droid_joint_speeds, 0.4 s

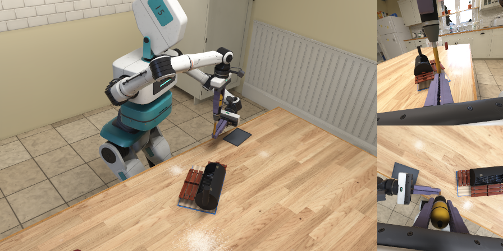R joints 129 8 -108 81 -50 87 66, 432 1 274, 0 -1 -100, 0 -100 1, 36. L joints 33 43 -45 101 -57 53 -74, 430 11 116, 0 -98 -21, -100 0 0, 3. Torso joints 279. Base. Camera 935 -1310 1094, -37 75 -55, 88 48 6

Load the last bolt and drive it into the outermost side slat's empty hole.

[-0.01, 0.00, -0.01, 0.02, -0.01, -0.01, 0.01, 0.80, -0.29, -0.20, 0.21, -0.23, 0.34, 0.13, -0.51, 0.96, 0.000, 0.000, 0.000, 0.000]
